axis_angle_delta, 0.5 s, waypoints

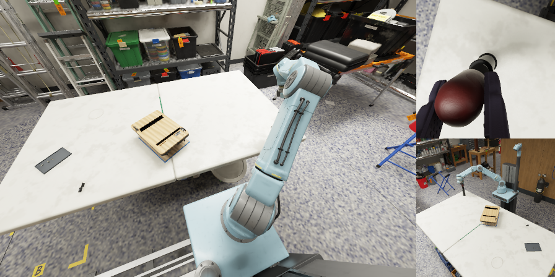R 455 -473 207, -41 -24 -88, -50 87 0, 34. Base. Camera 11 159 701, 59 -21 -78, -34 -94 0

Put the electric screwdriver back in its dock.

position: 0.0 0.0 -0.3; rotation: -0.97 0.06 0.22 0.1; gripper: 2.6
